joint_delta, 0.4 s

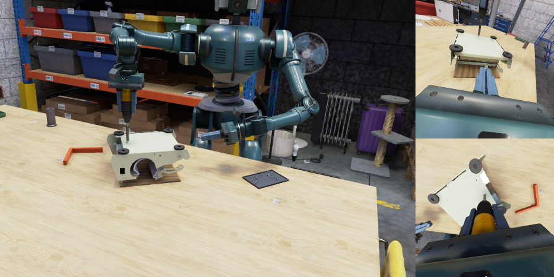R joints 104 55 -107 75 -81 86 20, 531 -392 249, 0 0 -100, -1 -100 0, 35. L joints 42 19 -65 81 -64 33 -76, 464 -120 134, 8 -97 -22, -100 -8 1, 2. Torso joints 415. Base. Camera 1680 -133 579, -94 2 -35, 0 100 6

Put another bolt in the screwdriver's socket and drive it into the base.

R531485514598513522613465 L499500500500500500498499 T501 B500500500
